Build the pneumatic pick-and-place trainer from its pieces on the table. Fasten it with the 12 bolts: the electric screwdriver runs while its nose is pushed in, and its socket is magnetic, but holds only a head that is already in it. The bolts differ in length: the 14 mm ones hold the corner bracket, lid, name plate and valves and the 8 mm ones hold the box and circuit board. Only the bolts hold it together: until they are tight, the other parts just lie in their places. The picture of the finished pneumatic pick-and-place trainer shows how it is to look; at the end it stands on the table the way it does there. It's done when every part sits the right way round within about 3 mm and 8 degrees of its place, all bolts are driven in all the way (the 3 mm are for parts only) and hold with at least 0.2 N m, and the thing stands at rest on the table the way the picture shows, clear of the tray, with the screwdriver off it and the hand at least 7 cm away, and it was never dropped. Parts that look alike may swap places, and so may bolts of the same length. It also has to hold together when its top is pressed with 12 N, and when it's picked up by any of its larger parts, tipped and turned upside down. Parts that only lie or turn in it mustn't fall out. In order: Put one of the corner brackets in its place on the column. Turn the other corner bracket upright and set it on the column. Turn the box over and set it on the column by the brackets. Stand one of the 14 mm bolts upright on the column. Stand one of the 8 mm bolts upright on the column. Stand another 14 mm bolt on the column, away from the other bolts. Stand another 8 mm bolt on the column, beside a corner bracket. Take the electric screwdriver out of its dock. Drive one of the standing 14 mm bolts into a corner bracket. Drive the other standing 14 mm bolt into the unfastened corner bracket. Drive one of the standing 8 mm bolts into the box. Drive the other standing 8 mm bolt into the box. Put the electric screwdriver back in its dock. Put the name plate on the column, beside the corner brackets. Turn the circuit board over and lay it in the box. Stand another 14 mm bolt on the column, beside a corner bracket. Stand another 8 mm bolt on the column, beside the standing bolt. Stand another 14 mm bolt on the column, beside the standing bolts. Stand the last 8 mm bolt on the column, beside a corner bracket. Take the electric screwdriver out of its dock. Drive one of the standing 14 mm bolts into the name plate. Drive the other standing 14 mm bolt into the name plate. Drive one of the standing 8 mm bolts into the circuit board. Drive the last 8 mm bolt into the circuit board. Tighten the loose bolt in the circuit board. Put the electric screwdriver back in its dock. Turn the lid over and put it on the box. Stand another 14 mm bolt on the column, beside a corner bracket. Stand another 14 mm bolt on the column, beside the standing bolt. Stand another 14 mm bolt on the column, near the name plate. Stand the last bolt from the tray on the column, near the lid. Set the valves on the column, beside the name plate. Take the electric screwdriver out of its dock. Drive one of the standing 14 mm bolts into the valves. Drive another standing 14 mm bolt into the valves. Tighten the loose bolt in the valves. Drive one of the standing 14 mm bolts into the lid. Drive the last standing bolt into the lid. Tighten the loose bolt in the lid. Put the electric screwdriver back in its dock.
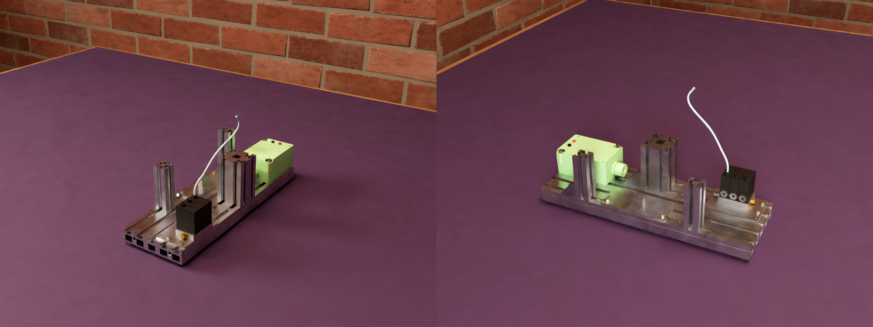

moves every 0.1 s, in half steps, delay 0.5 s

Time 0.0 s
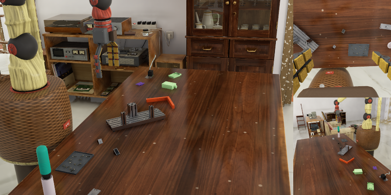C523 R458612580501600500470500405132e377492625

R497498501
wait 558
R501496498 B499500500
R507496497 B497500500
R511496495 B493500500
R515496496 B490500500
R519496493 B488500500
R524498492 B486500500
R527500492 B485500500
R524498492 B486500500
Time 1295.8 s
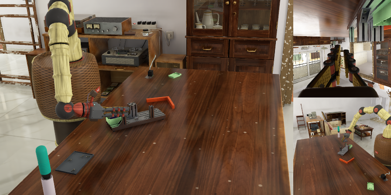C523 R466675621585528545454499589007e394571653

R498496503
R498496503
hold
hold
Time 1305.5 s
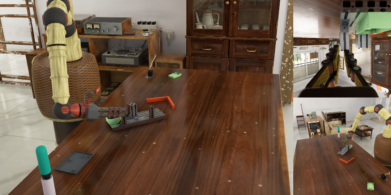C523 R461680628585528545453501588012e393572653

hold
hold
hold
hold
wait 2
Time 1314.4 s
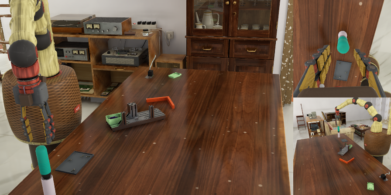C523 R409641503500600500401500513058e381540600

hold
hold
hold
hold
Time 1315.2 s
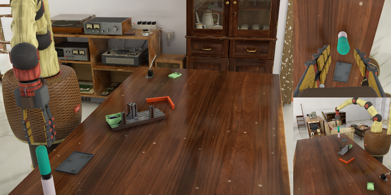C523 R409641503500600499401500513058e381539601

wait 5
R498498503
R494516501501500498500
R491540499
R491568499
R496582499
R498584503
R499574502
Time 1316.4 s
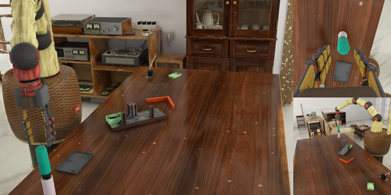C523 R409642503500600499401500513058e381540600

R499550502
R499530504
R499510504
R499502504
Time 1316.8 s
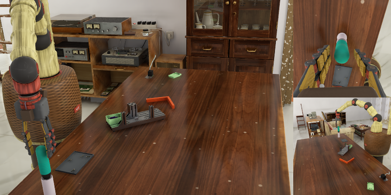C523 R407659502501600500401501513058e382548596

hold
R499496502500500500460
R498496503500500500460
R498496503500500500460
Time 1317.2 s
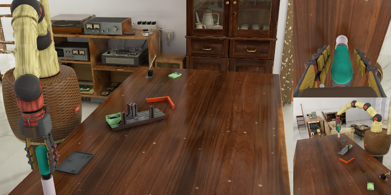C523 R408667502501600500401501513058e382551594

hold
R499496502500500500460
R499496502500500500460
R498496503500500500463
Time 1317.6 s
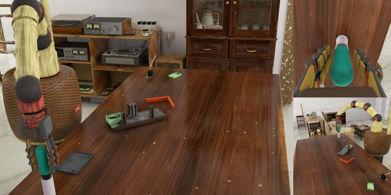C523 R408667502501600500401501513058e382552594

hold
hold
hold
hold
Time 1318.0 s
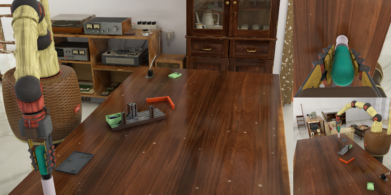C523 R408667502501600500401501513036e382552594

hold
hold
hold
hold
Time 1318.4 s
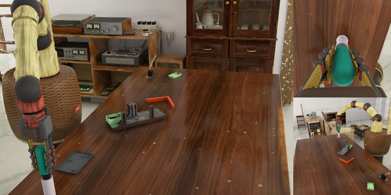C523 R408667502501600500401501513036e382552594

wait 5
R498488503
R495474504
R497450505
R498426506
R501414506
R503414502
R504416498
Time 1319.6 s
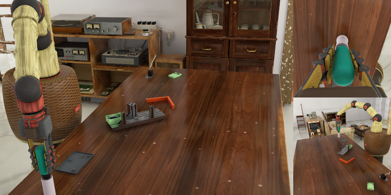C523 R408667502501600500401501513036e382551595

R502414494
R509422523500498500500
R525436567500494500500
R541452601500490500500
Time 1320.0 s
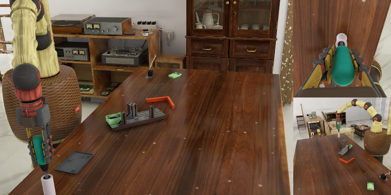C523 R408651503501600500401501513036e381543598

R547456610500488500500
R546468607503488499500
R545478602503488499500
R543484602503488499500
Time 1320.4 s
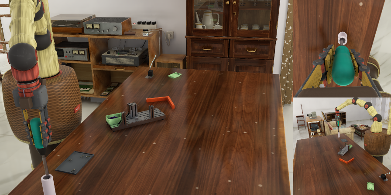C523 R409639505501600500401501512036e381534605

R541482604500488500500
R545480606500488500500
R549480604503486499500
R550486602503486499500
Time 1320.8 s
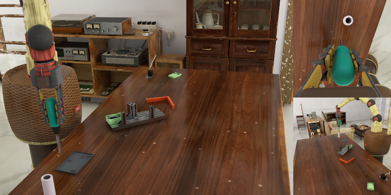C523 R419632527501600499400501504036e384521620

R547490603503488499500
R545490606503488499500
R546486607503488499500
R548486606500488500500
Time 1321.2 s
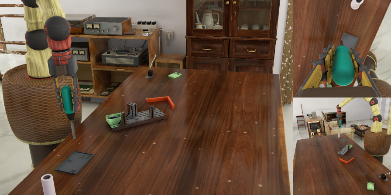C523 R429629551500600499400500494036e385512635

R548488606500488500500
R548492606501486498500
R549492604503486499500
R551494604503488499500
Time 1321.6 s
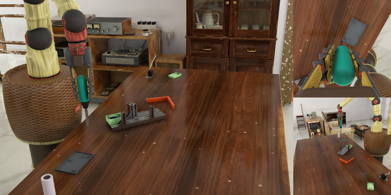C523 R439628572500600499401500485036e386506648

R552496606503488499500
R549498607501488498500
R545498609501488498500
R543498610501488498500
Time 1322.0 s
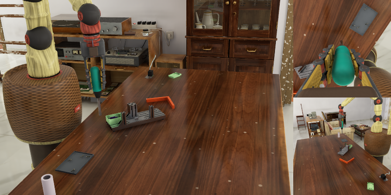C523 R448627591500600499403500477036e386503659

R545502609503486499500
R548506606503488499500
R549508604503488499500
R546514597
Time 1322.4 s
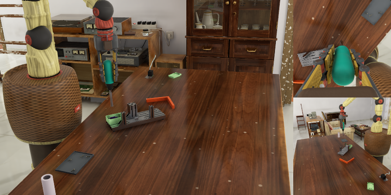C523 R458627613500600498405500469036e386501668

R542520588501496498500
R531522561
R515520529
R501512506
